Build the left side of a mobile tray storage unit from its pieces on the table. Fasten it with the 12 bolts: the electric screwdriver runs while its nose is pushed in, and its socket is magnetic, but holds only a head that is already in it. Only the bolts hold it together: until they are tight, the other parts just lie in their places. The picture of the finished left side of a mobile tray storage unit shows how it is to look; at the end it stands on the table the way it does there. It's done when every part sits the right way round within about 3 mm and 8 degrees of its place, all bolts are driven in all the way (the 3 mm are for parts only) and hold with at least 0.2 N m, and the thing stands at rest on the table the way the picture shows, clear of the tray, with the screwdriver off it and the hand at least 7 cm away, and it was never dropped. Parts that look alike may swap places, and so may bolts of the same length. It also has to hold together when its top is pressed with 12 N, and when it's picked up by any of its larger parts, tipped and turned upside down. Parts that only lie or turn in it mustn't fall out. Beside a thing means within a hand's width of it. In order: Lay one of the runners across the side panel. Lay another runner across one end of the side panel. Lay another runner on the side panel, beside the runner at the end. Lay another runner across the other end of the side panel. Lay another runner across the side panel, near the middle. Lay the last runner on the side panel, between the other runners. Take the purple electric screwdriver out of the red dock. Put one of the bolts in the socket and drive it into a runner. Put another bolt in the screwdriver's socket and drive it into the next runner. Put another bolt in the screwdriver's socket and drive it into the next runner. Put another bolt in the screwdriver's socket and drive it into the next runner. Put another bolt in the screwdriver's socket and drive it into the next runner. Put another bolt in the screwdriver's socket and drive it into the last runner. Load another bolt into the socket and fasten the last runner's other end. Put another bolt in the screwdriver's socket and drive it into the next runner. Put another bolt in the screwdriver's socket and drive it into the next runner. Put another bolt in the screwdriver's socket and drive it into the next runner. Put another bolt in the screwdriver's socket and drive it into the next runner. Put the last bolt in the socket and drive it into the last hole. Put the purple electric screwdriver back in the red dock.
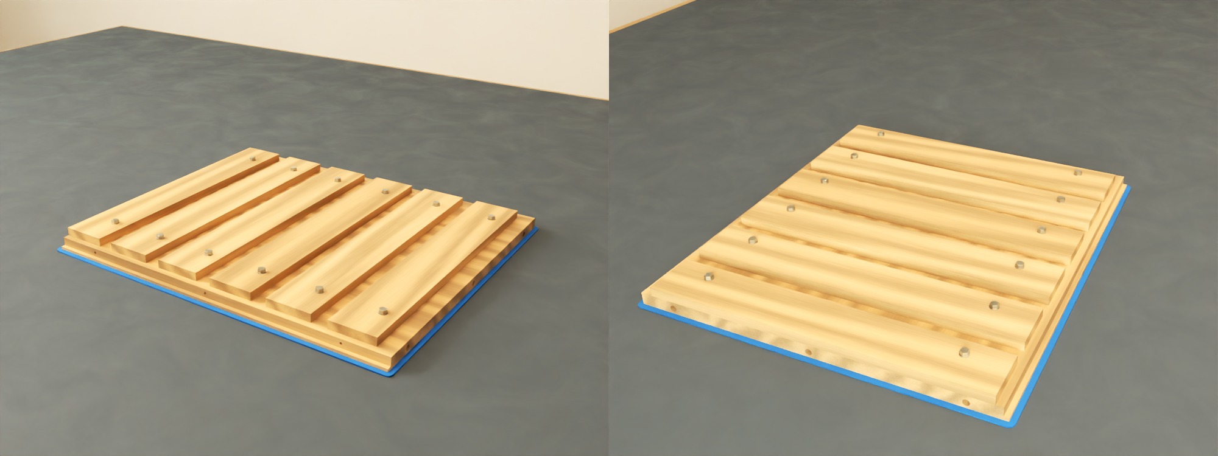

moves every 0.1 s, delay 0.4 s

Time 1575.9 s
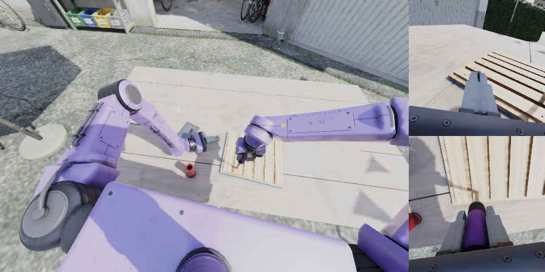C559 R539635304502600500599498485030e602533273 L518655339595511530530500405002e438569325

hold
hold
hold
hold
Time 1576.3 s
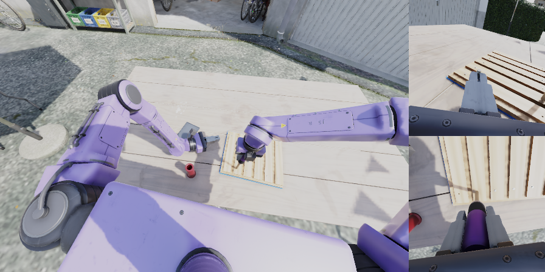C559 R539635304503600500599498485030e602533273 L518655339595511530530500405002e438569325

hold
hold
hold
hold
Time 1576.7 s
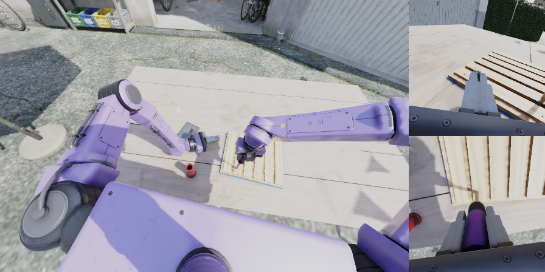C559 R539635304503600500599498485030e602533273 L518655339595511530530500405002e438569325

R501504500
hold
hold
hold
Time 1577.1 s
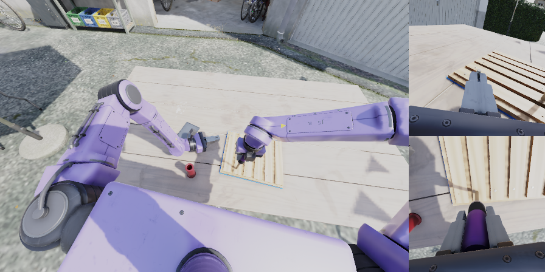C559 R539635304502600500599498485030e602533273 L518655339595511530530500405002e438569325

hold
R500504500
hold
hold
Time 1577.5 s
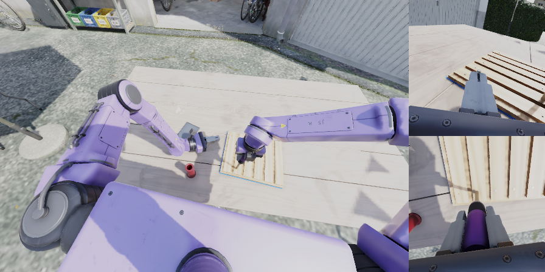C559 R539635304502600500599498485030e602533273 L518655339595511530530500405002e438569325

hold
hold
hold
hold
